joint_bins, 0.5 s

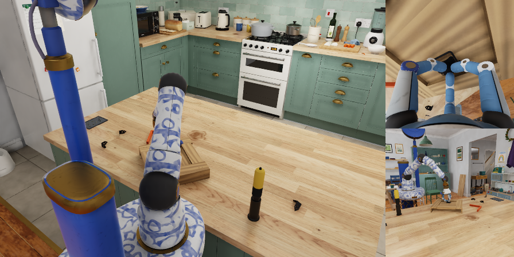R joints -28 49 19 93 -20 36 -119, 454 356 57, 5 9 -99, -99 10 -4, 12, tips 0 -15 132, 10 6 133, -13 8 131. Torso joints 530. Base. Camera -381 -432 868, 71 51 -49, 58 -81 0

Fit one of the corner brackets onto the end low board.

107 140 129 88 130 175 139 65 128 118 128 137 134 128 119 133 128 128 128 128 128
